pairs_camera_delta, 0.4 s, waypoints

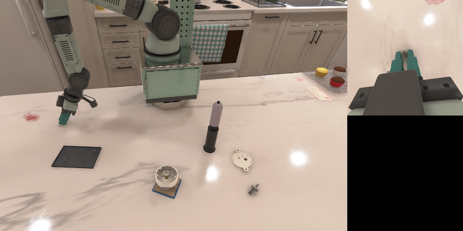R -482 21 865, -52 75 41, -37 -64 68, 13. Camera 596, 2 -77 -63

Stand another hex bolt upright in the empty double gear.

position x=+17 y=-18 z=-44 rotation rx=-0.2 ry=+1.2 rz=+2.5 grip=+3
